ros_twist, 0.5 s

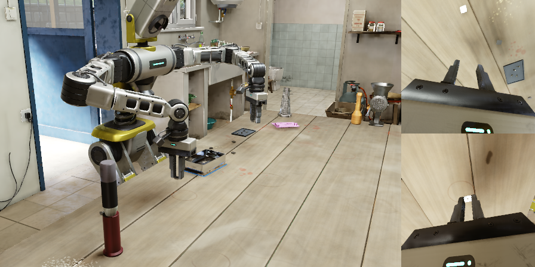R 375 -306 73, -1 2 -100, -100 -6 1, 17. L 431 259 132, 1 0 -100, -71 70 -1, 40. Base. Camera 967 -1302 553, -44 85 -29, 89 46 1

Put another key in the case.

right_twist: {linear: {x: -0.021, y: 0.130, z: -0.001}, angular: {x: 0.03, y: -0.01, z: 1.24}}
right_gripper: {position: 0.007}
left_twist: {linear: {x: 0.000, y: 0.000, z: 0.000}, angular: {x: 0.00, y: 0.00, z: 0.00}}
left_gripper: {position: 0.040}
cmd_vel: {linear: {x: 0.000, y: 0.000}, angular: {z: 0.000}}
